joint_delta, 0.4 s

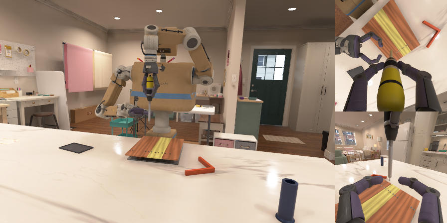R joints 13 27 -61 125 15 -23 108, 379 17 194, 68 73 -1, 73 -68 0, 31, tips 0 -25 130, 0 23 130. L joints 134 -11 -114 66 -80 50 42, 400 44 308, 0 0 -100, 51 86 0, 25, tips 0 21 146, 0 -21 146. Torso joints 456. Base. Camera 1319 361 378, -96 -24 -16, -24 97 4

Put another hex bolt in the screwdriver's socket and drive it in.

R576636542626396468677515t500493500i500508500 L457527475583608442560485t500478491i500533483 T501
